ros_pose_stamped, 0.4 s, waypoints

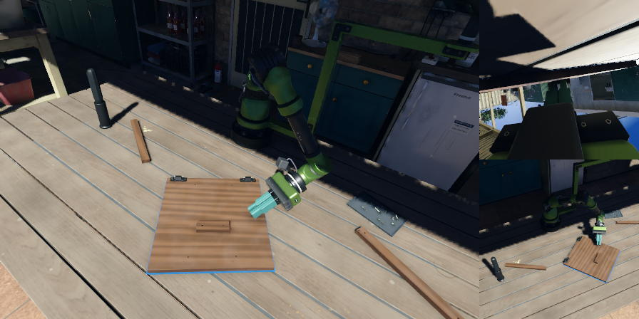R 349 228 32, 76 -43 -49, 49 87 0, 6. Camera 792 431 593, -67 -40 -62, -57 82 8
pose: {position: {x: 0.3493, y: 0.2278, z: 0.0324}, orientation: {x: 0.219, y: 0.834, z: -0.128, w: 0.490}}
gripper: {position: 0.0060}

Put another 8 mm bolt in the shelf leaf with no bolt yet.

pose: {position: {x: 0.3374, y: 0.2119, z: 0.0640}, orientation: {x: 0.240, y: 0.884, z: -0.106, w: 0.386}}
gripper: {position: 0.0000}
